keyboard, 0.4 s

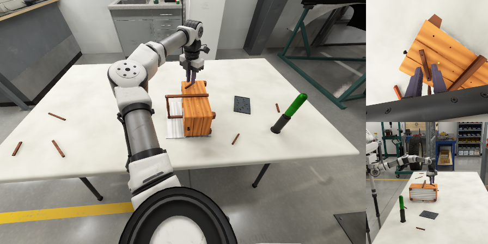R 40 400 627, 0 100 0, 75 0 -67, 19. Base. Head -4 49. Camera 583, 0 76 65, 100 0 0

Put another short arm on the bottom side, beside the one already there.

> d40 r16 s39
